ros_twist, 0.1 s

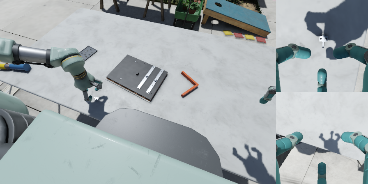R 383 -343 1028, 0 0 -100, -16 -99 0, 79, tips 0 -48 146, 41 24 146, -41 24 146. L 318 375 809, 0 0 -100, -91 -41 0, 44, tips 0 30 133, 26 -15 132, -26 -15 133. Base. Head 20 59. Camera 88 24 1370, 49 18 -85, 34 -94 0

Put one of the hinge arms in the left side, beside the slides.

right_twist: {linear: {x: 0.004, y: 0.002, z: -0.001}, angular: {x: 0.00, y: 0.00, z: 0.00}}
right_gripper: {position: 0.080}
right_thumb: {thumb_x: 0.000, thumb_y: 0.000, thumb_z: 0.000}
right_index: {index_x: 0.000, index_y: 0.000, index_z: 0.000}
right_middle: {middle_x: 0.000, middle_y: 0.000, middle_z: 0.000}
left_twist: {linear: {x: 0.007, y: 0.003, z: -0.037}, angular: {x: 0.00, y: 0.00, z: 0.00}}
left_gripper: {position: 0.044}
left_thumb: {thumb_x: 0.000, thumb_y: 0.000, thumb_z: 0.000}
left_index: {index_x: 0.000, index_y: 0.000, index_z: 0.000}
left_middle: {middle_x: 0.000, middle_y: 0.000, middle_z: 0.000}
cmd_vel: {linear: {x: 0.000, y: 0.000}, angular: {z: 0.00}}
head: {pan: 0.00, tilt: 0.00}
